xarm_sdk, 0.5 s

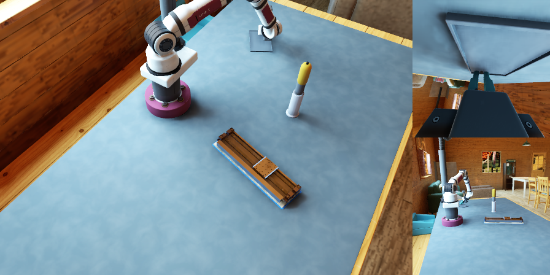R 113 569 17, -40 68 -61, -86 -51 0, 12. Camera 606 -670 946, -33 51 -80, 84 55 0
arm.set_servo_cartesian([113.2, 568.6, 17.1, 180.0, 52.2, -59.4])
arm.set_gripper_position(123)

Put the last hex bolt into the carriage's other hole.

arm.set_servo_cartesian([113.4, 568.4, 21.1, 180.0, 52.1, -59.4])
arm.set_gripper_position(0)
